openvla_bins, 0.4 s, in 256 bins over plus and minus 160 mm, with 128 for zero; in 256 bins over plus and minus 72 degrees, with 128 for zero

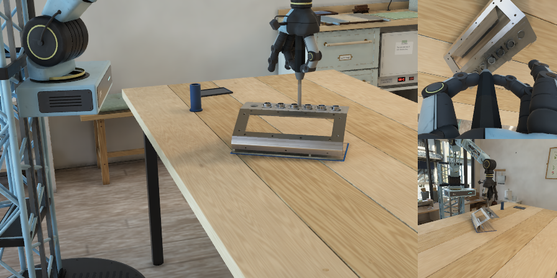R 257 -197 1757, 1 95 32, -47 -28 84, 21, tips 0 -26 158, 30 95 177, 0 19 160, -30 95 176. Camera 579, -3 -95 -31

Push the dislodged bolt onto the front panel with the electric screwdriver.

126 129 129 128 128 128 11 128 127 129 128 128 128 128 128 128 128 128 128
